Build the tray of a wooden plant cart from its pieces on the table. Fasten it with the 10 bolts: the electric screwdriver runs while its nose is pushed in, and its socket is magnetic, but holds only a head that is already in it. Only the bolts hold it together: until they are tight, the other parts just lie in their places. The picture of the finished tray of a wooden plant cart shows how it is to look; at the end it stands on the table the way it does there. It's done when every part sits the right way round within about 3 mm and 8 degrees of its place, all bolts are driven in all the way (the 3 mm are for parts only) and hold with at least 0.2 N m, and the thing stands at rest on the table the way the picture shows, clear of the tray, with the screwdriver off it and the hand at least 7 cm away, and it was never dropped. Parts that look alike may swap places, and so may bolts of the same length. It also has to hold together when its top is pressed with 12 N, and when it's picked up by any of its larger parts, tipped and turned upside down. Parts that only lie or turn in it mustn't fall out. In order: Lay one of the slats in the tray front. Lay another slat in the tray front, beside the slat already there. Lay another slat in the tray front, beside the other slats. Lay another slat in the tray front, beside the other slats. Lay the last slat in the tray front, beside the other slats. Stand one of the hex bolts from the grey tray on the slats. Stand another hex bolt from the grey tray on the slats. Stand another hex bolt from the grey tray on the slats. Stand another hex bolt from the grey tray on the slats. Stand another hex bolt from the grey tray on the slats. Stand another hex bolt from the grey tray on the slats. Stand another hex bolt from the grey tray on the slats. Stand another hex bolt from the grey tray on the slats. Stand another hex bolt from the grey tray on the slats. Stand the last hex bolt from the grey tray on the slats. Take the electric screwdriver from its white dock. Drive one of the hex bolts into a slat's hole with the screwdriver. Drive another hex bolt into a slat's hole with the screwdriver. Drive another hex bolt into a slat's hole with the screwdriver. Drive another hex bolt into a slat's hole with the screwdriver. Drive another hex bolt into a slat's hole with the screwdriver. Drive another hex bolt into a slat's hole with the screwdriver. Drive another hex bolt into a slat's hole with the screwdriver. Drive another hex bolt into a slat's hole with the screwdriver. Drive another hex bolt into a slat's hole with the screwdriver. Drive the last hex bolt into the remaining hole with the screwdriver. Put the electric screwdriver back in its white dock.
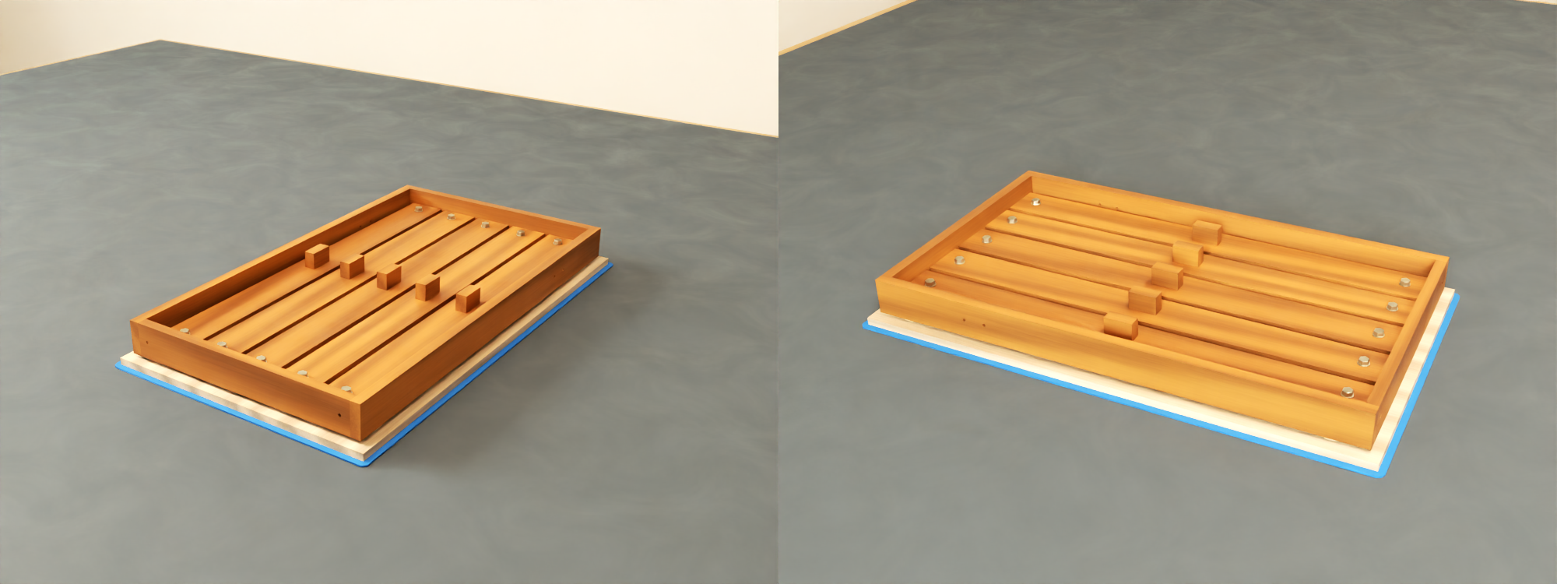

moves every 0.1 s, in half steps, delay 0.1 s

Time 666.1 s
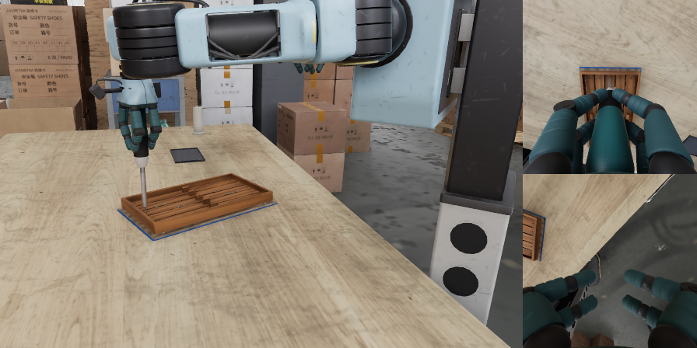C519 R537536573500600501550499587031t519477609i519523609m481523609r481477609e609503577 L438561469500600499438500578004t519510630i519490631m481492630r481508630e466507397

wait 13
L502498499
L502502499
L502506499
L502508499
L502510499
hold
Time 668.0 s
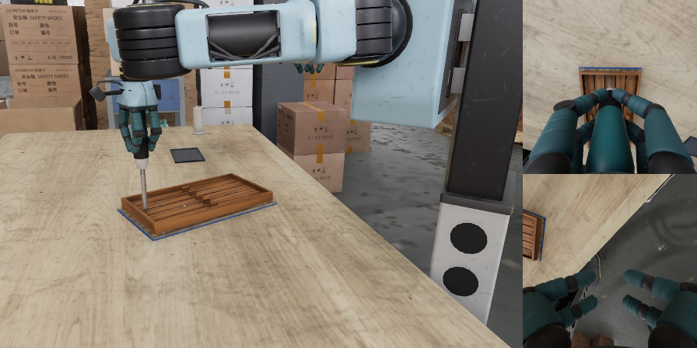C519 R537536573500600501550499587031t519477609i519523609m481523609r481477609e609503577 L438563469500600499438500578004t519510630i519490631m481492630r481508630e466508397

hold
hold
hold
hold
hold
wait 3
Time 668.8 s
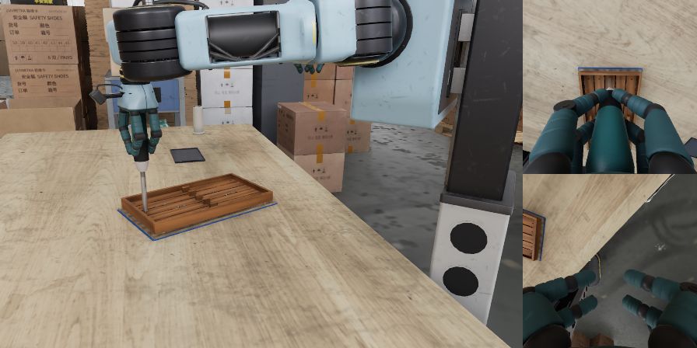C519 R537536573500600501550499587031t519477609i519523609m481523609r481477609e609503577 L438564469500600499438500578004t519510630i519490631m481492630r481508630e466508397

L502502499
L502506499
L502510499
L502514496
L500512497
L500508497
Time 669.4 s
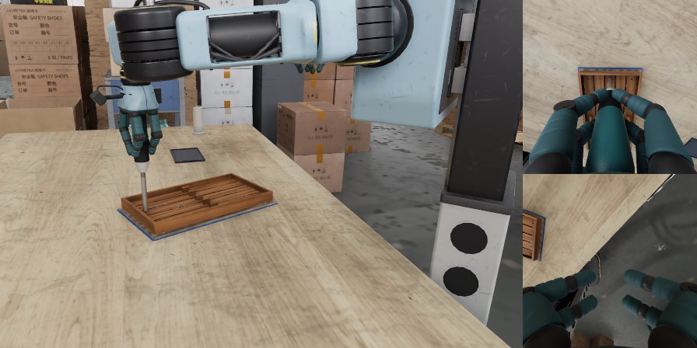C519 R537536573500600501550499587031t519477609i519523609m481523609r481477609e609503577 L438565469500600499438500578004t519510630i519490631m481492630r481508630e466509397

hold
L500508497
hold
hold
hold
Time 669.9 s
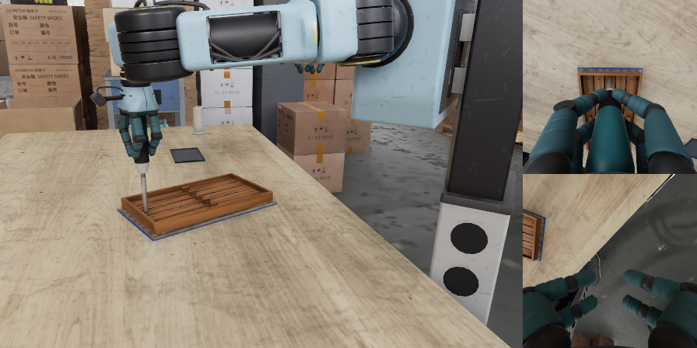C519 R537536574500600500550499587031t519477609i519523609m481523609r481477609e609503577 L438565469500600499438500578004t519510630i519490631m481492630r481508630e466509397

L500508497
hold
L502510496
hold
L502508496
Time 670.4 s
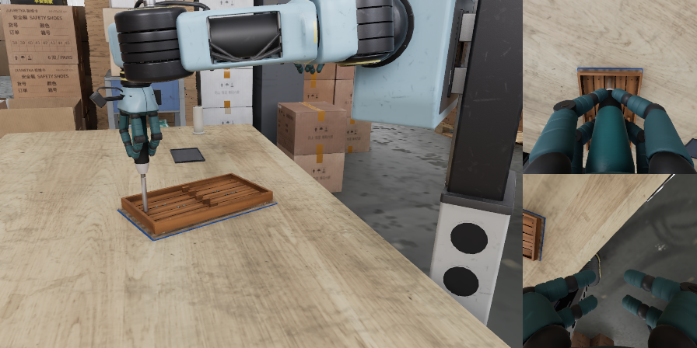C519 R537536574500600500550499587031t519477609i519523609m481523609r481477609e609503577 L438565469500600499438500578004t519510630i519490631m481492630r481508630e466509397

hold
L500508497
hold
L500510497
hold
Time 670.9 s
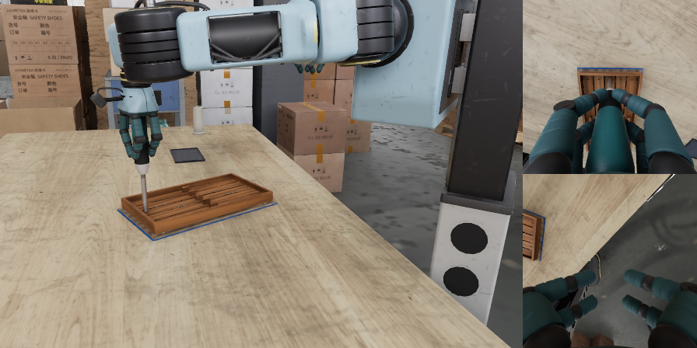C519 R537536574500600500550499587031t519477609i519523609m481523609r481477609e609503577 L438565469500600499438500578004t519510630i519490631m481492630r481508630e466509397

hold
hold
hold
hold
hold
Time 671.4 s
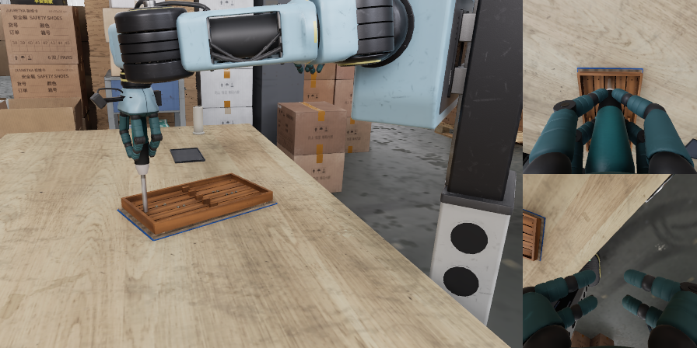C519 R537536574500600500550499587031t519477609i519523609m481523609r481477609e609503577 L438566469500600499438500578004t519510630i519490631m481492630r481508630e466509397

hold
L500510497
hold
hold
hold
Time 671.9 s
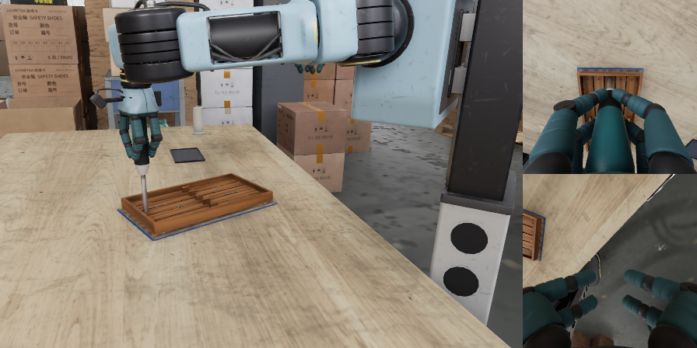C519 R537536574500600500549499587031t519477609i519523609m481523609r481477609e609503577 L438566469500600499438500578004t519510630i519490631m481492630r481508630e466509397

hold
hold
hold
L502508496
hold
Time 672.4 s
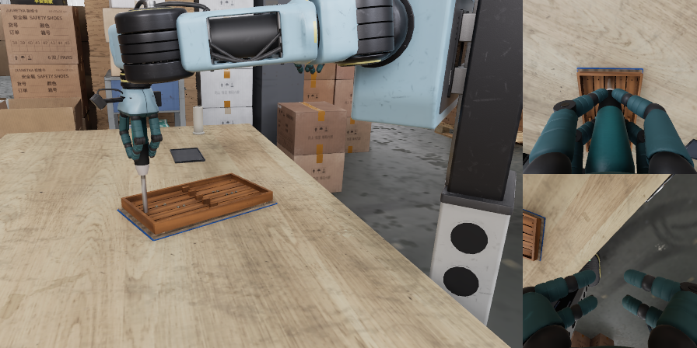C519 R537536574500600500550499587031t519477609i519523609m481523609r481477609e609503577 L438566469500600499438500578004t519510630i519490631m481492630r481508630e466509397

L502510496
hold
hold
L500508497
hold
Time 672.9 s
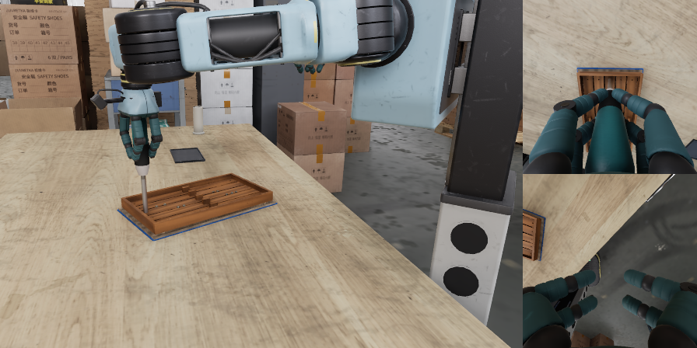C519 R537536574500600500549499587031t519477609i519523609m481523609r481477609e609503577 L438566469499600499438500578004t519510630i519490631m481493630r481508630e466509397

L500508497
L500510497
Li500518491
Lt498493497i500519491m500511494r500483492
hold
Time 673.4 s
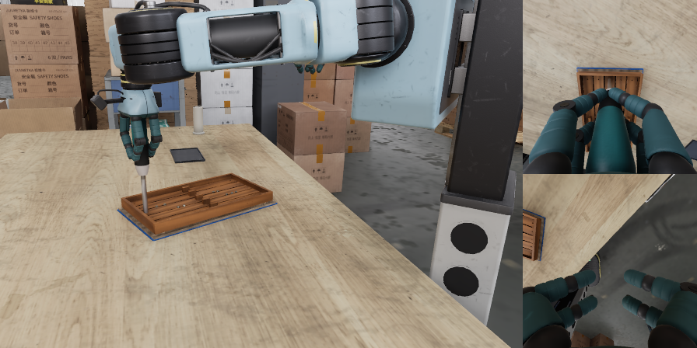C519 R537536574500600500550499587031t519477609i519523609m481523609r481477609e609503577 L438566469500600499437500578001t521507629i519490631m481496629r481508630e466509397

Lr500483492
Lm500512493
hold
hold
Le508556503
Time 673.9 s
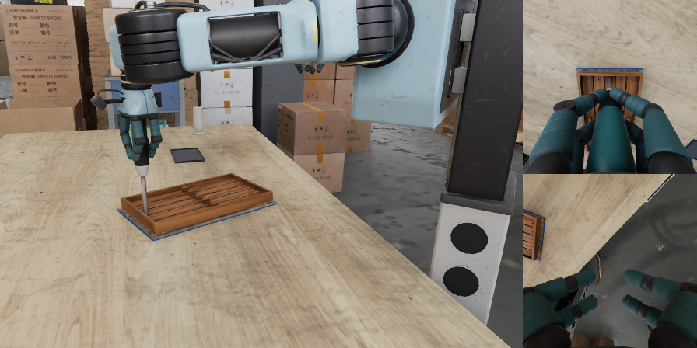C519 R537536574500600500550499587031t519477609i519523609m481523609r481477609e609503577 L438566469500600499438500578001t520507629i519490631m481495629r481507631e466509397

hold
L502508496m500513493
L502502496
L502496496
L500490497
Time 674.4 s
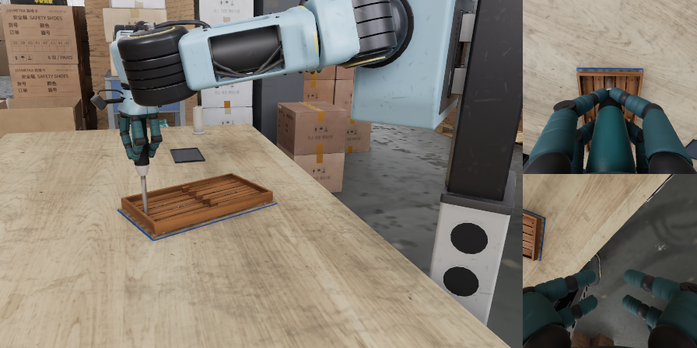C519 R537536574500600500550499587031t519477609i519523609m481523609r481477609e609503577 L438566469500600499438500578001t520507629i519490631m481495629r481507631e467516398

L500486497
L500484497
L502482499
hold
hold
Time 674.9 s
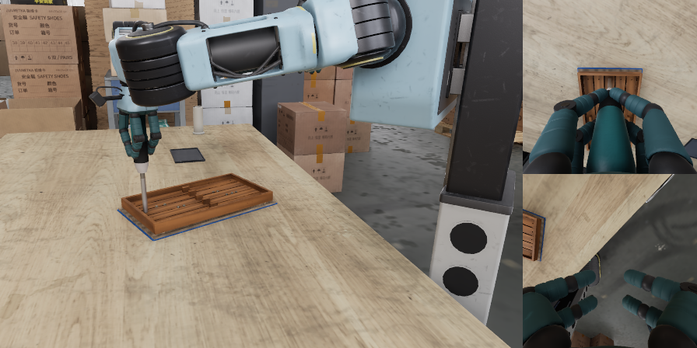C519 R536536574501600500549499587031t519477609i519523609m481523609r481477609e609503577 L438564469500600499438500578001t520507629i519490631m481495629r481507631e467515398

hold
hold
hold
hold
hold
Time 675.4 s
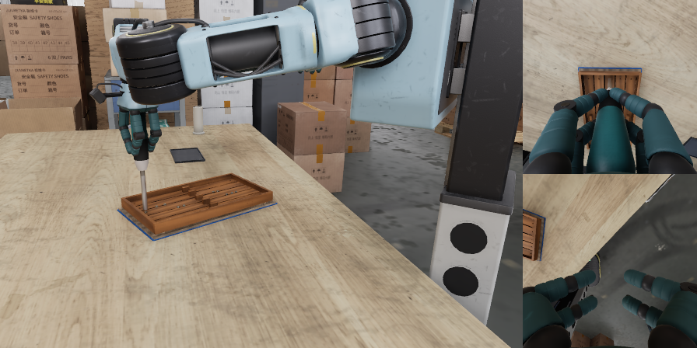C519 R537536573500600501549499587031t519477609i519523609m481523609r481477609e609503577 L438563469500600499438500578001t520507629i519490631m481495629r481507631e467515398

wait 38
L503496497
L502490496
L503482497
L504472505
L510466515
L519466534
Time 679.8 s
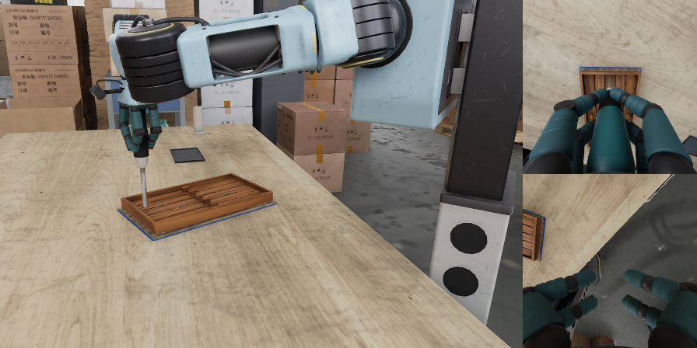C519 R537536573500600501550499587031t519477609i519523609m481523609r481477609e609503577 L439561469500600499438500578001t520507629i519490631m481495629r481507631e466514398

L525472547
L525482547
L520490535
L513494521502500499500
hold
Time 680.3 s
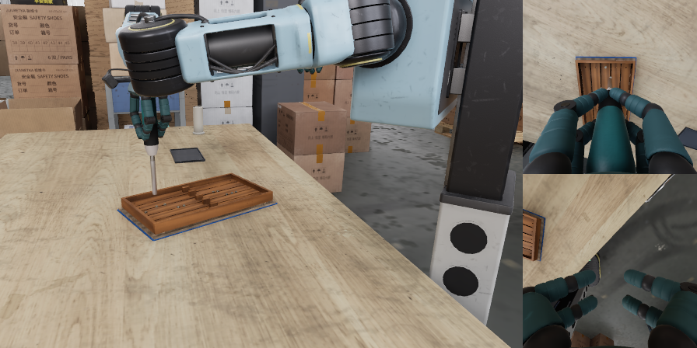C519 R537536574500600500549499587031t519477609i519523609m481523609r481477609e609503577 L442557477500600499438501578001t520507629i519490631m481495629r481507631e466513404

hold
hold
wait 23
L500500497
L499506496
L498516494
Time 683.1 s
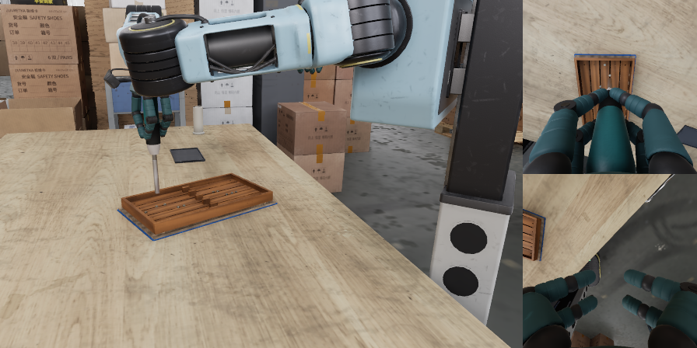C519 R537536574500600500550499587031t519477609i519523609m481523609r481477609e609503577 L443557478500600500438500578001t520507629i519490631m481495629r481507631e465513405

L498522494
L500524494
L502522496
L500520497
L502514499
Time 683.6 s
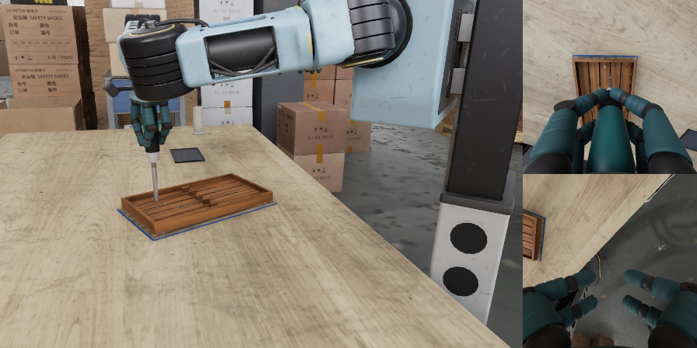C519 R537536574500600500550499587031t519477609i519523609m481523609r481477609e609503577 L442562477500600500438501578001t520507629i519490631m481495629r481507631e466515404

L502510499
hold
hold
hold
hold
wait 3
